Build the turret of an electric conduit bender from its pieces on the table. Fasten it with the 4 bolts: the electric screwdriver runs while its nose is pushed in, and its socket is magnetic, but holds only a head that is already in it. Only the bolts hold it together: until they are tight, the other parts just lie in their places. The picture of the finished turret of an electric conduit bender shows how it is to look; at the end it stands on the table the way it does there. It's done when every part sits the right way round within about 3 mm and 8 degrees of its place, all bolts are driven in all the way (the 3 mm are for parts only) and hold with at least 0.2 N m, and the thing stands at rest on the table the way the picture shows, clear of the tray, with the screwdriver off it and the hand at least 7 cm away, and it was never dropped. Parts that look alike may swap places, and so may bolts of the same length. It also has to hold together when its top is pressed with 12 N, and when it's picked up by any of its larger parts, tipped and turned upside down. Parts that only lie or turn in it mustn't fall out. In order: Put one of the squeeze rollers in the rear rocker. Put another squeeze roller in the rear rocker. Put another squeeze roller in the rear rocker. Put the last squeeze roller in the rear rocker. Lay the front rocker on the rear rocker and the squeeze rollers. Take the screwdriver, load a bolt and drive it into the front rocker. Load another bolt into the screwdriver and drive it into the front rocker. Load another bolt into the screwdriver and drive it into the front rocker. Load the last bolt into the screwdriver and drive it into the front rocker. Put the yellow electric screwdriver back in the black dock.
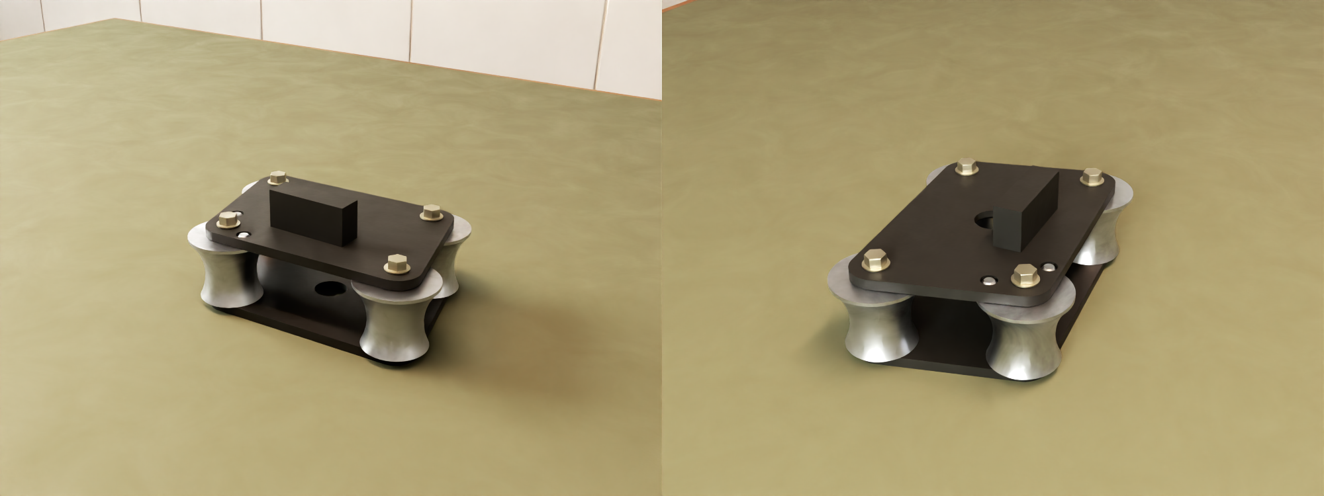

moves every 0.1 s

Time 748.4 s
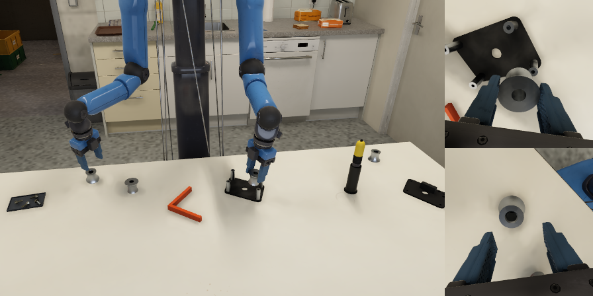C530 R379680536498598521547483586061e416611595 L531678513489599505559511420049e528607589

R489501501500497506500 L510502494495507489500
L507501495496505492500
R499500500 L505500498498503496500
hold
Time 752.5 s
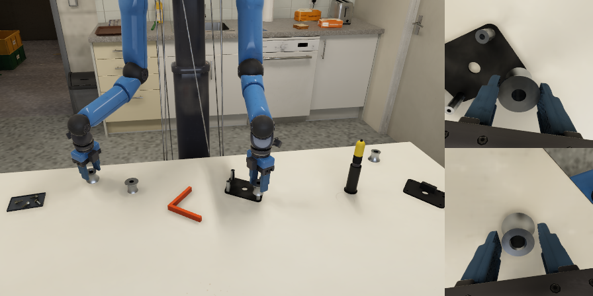C530 R376694539494598520546485587049e415611594 L534688512500600500554500416049e527607589

R500501500499500500460 L500514500
L500516500
R500500501500500500460 L500514500
R500500501501500500490 L500507500
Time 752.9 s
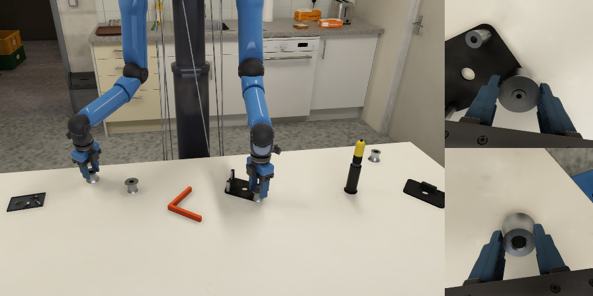C530 R376694539494598520546485588039e415611594 L534694512500600500555500416049e527605586

R500500501501500500490
R500500501500500500490
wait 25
R500500500
hold
hold
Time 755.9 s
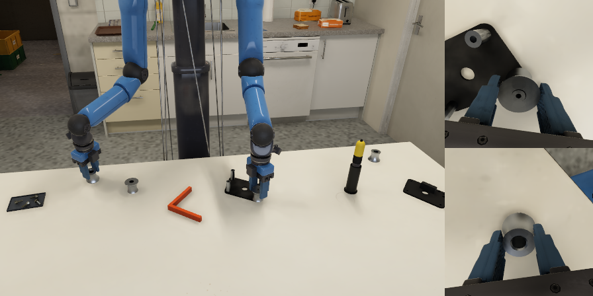C530 R376694539494598520546485587038e415611594 L534694512500600500555500416049e527605585

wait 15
R500498500 L500502501499500500514
R500491500 L500502501499500500513
R501480500
R502467499
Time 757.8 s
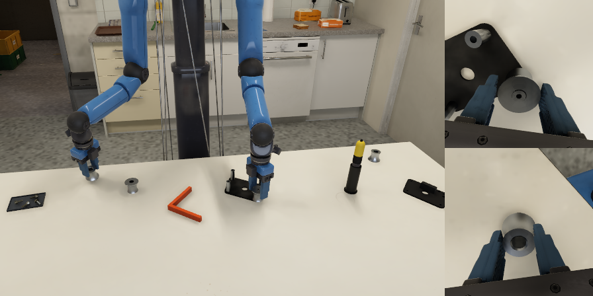C530 R376690539494598520546485587038e416611596 L534694512500600500555500416062e527606586

R507461498500501498500 L500500500
R523471495498503493500
R539487492497506487500
R546497492497507485500
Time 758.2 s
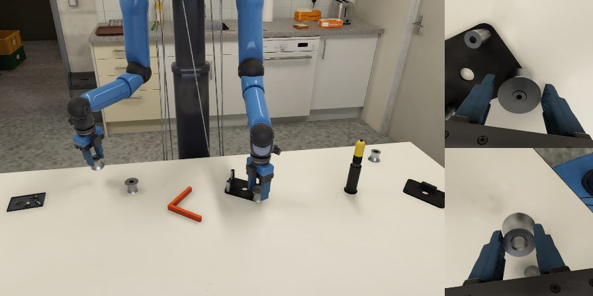C530 R386678537505598517549482586038e417612598 L534694512500600500555500416062e527606586

R549502492497507484500 L500498500
R550502494498508483500 L500490500
R549500496499508483500 L500480501
R548498498501508483500 L498469503501499502500
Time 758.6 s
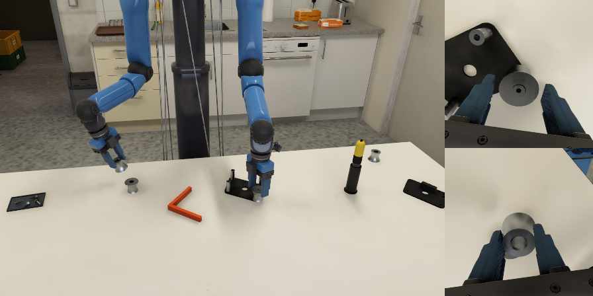C530 R407679534531594513553472580038e418612601 L534690512500600499555500416062e527606588

R546496499502508483500 L495462505502498506500
R545495500503507483500 L491468510502496511500
R543493501504507484500 L487478514503495515510
R542491502506508484500 L486485515504495517500
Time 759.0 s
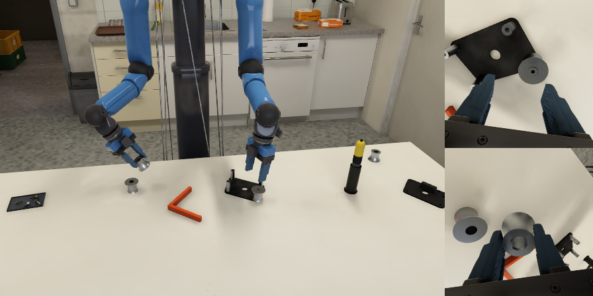C530 R427677535554583513552455572038e419612602 L529676516485599502558510419062e528608593

R541490504507508484500 L485489515504495518500
R540489504507507484500 L485491515503494518500
R538488505508507484500 L485491515503494518500
R536486505509506485500 L485491515503495518500
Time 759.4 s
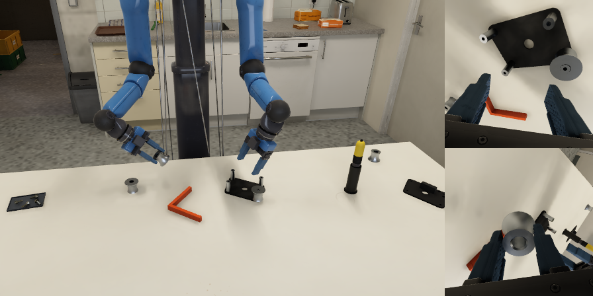C530 R445672537573567515547436560038e419611604 L523672522458591503559530425072e529609598

R533485505509506485500 L486490515503495517500
R531485505510506486500 L486490515503494517500
R530485505511506486500 L486489514503494518500
R529485506512505486500 L486489515503495518500
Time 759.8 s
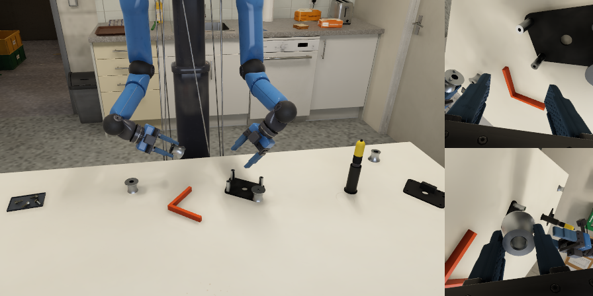C530 R459666540586548517536419545038e419611605 L516667529435576502555549432072e529610603

R527484506512504486500 L486489514503495517500
R525483506512504487500 L486489514503494517500
R523483506513504487500 L487489514503494518500
R521483506514504487500 L487488514503495518500
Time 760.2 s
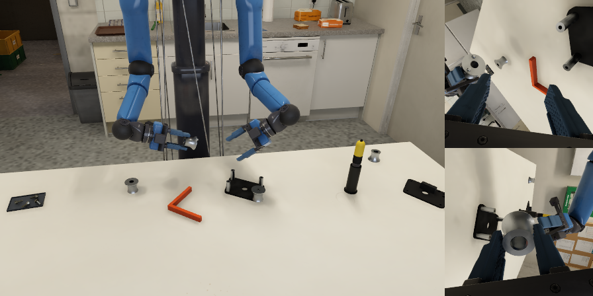C530 R471659543595527519521406527038e418611605 L509663535417556498545565439072e529611608

R520483505513504488500 L487488514503495517500
R518484505513503488500 L487488514503494517500
R516485505513502489500 L487488514503494517500
R512488503510502492500 L488488514503495518500
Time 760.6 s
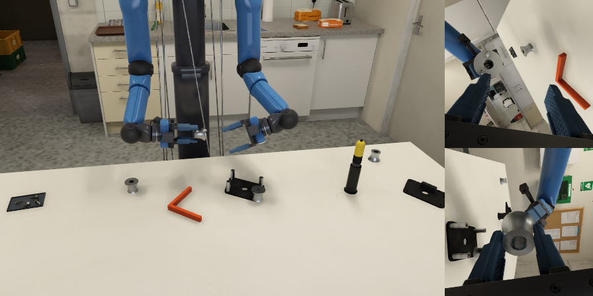C530 R479652545598507518506400506038e418611606 L503657541406533492531578445072e527611614

R508492502507501494500 L488489514503495518500
L489488513503495517500
L490489513502495515500
R500499500 L492491510502496512500
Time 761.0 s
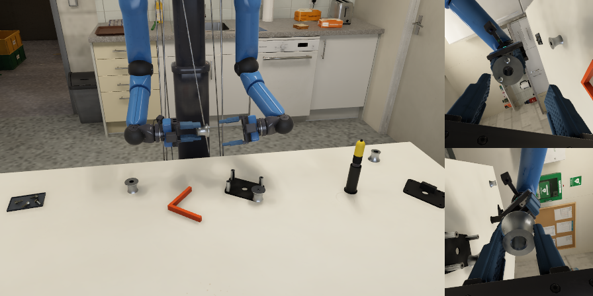C530 R481650546598501517501400500038e418611606 L498652547401508485514585450072e524612619

L495494507502497508500
L498497503501499504500
hold
L500499500
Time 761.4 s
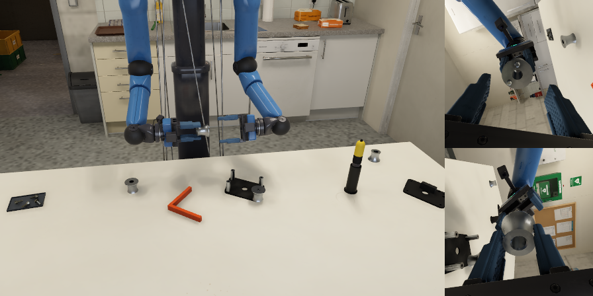C530 R481650546598501517501400500038e418611606 L497650548401501483509587452072e523612621

hold
hold
R500499501500500499500
hold
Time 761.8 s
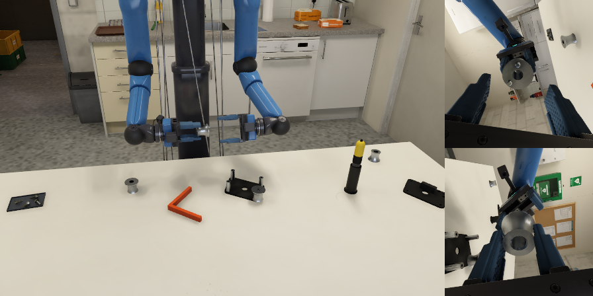C530 R481650546598501517501400500038e418611606 L497650548401501483509587452072e523612621

hold
hold
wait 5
L497500500500499501488
L490499500500498501500
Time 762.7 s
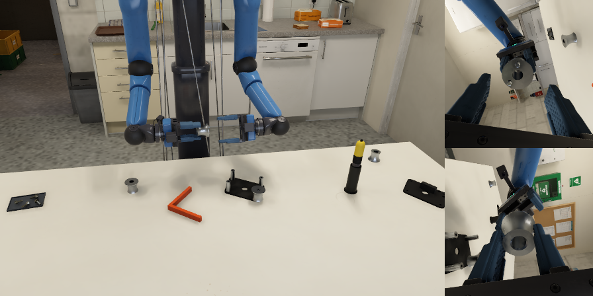C530 R481650546598500517500400500038e418611606 L496650548402500482509587452072e523612621

L484499500500497501500
L481499499499496501500
L482500499
L485500498500498500500
